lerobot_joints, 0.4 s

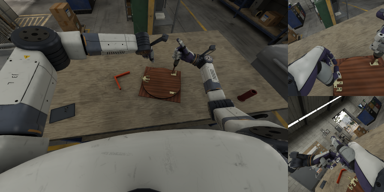R joints 31 30 -6 63 129 -78 -2, 593 -241 230, -30 95 9, 94 28 17, 0, tips 68 94 80, 21 36 65, 5 32 59, -11 29 56, -28 36 67. L joints 93 7 -104 83 56 -55 98, 616 -131 180, 0 -34 -94, -100 0 0, 0, tips 18 -37 106, 19 -56 108, 6 -43 74, -10 -40 66, -21 -39 60. Torso joints 673. Base. Camera 116 -9 607, 49 -6 -87, -13 -99 0
{"right_j1.pos": 31.1, "right_j2.pos": 30.4, "right_j3.pos": -6.2, "right_j4.pos": 62.9, "right_j5.pos": 128.8, "right_j6.pos": -78.4, "right_j7.pos": -2.3, "right_grip.pos": 0, "right_thumb_x.pos": 68.1, "right_thumb_y.pos": 93.6, "right_thumb_z.pos": 79.6, "right_index_x.pos": 21.4, "right_index_y.pos": 36.0, "right_index_z.pos": 65.3, "right_middle_x.pos": 5.4, "right_middle_y.pos": 31.6, "right_middle_z.pos": 58.8, "right_ring_x.pos": -11.4, "right_ring_y.pos": 28.6, "right_ring_z.pos": 55.6, "right_little_x.pos": -27.5, "right_little_y.pos": 35.6, "right_little_z.pos": 67.2, "left_j1.pos": 93.1, "left_j2.pos": 6.7, "left_j3.pos": -103.5, "left_j4.pos": 82.5, "left_j5.pos": 56.3, "left_j6.pos": -54.9, "left_j7.pos": 98.1, "left_grip.pos": 0, "left_thumb_x.pos": 17.6, "left_thumb_y.pos": -37.2, "left_thumb_z.pos": 106.2, "left_index_x.pos": 18.9, "left_index_y.pos": -56.1, "left_index_z.pos": 107.7, "left_middle_x.pos": 6.3, "left_middle_y.pos": -43.1, "left_middle_z.pos": 73.6, "left_ring_x.pos": -9.6, "left_ring_y.pos": -39.9, "left_ring_z.pos": 66.4, "left_little_x.pos": -21.3, "left_little_y.pos": -38.9, "left_little_z.pos": 59.7, "t1.pos": 672.8, "forward.pos": 0.0, "left.pos": 0.0, "turn_left.pos": 0.0}

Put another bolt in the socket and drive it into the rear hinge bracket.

{"right_j1.pos": 31.2, "right_j2.pos": 30.4, "right_j3.pos": -6.3, "right_j4.pos": 62.6, "right_j5.pos": 128.6, "right_j6.pos": -78.6, "right_j7.pos": -2.6, "right_grip.pos": 0, "right_thumb_x.pos": 63.8, "right_thumb_y.pos": 96.0, "right_thumb_z.pos": 79.7, "right_index_x.pos": 21.6, "right_index_y.pos": 36.2, "right_index_z.pos": 62.0, "right_middle_x.pos": 4.7, "right_middle_y.pos": 35.7, "right_middle_z.pos": 56.4, "right_ring_x.pos": -11.0, "right_ring_y.pos": 30.8, "right_ring_z.pos": 52.0, "right_little_x.pos": -27.8, "right_little_y.pos": 36.6, "right_little_z.pos": 63.5, "left_j1.pos": 93.1, "left_j2.pos": 6.8, "left_j3.pos": -103.5, "left_j4.pos": 82.6, "left_j5.pos": 56.2, "left_j6.pos": -55.0, "left_j7.pos": 98.2, "left_grip.pos": 0, "left_thumb_x.pos": 17.7, "left_thumb_y.pos": -37.3, "left_thumb_z.pos": 106.2, "left_index_x.pos": 18.9, "left_index_y.pos": -55.9, "left_index_z.pos": 107.7, "left_middle_x.pos": 6.3, "left_middle_y.pos": -43.1, "left_middle_z.pos": 73.7, "left_ring_x.pos": -9.6, "left_ring_y.pos": -39.9, "left_ring_z.pos": 66.5, "left_little_x.pos": -21.2, "left_little_y.pos": -39.0, "left_little_z.pos": 59.8, "t1.pos": 672.9, "forward.pos": 0.0, "left.pos": 0.2, "turn_left.pos": 0.0}
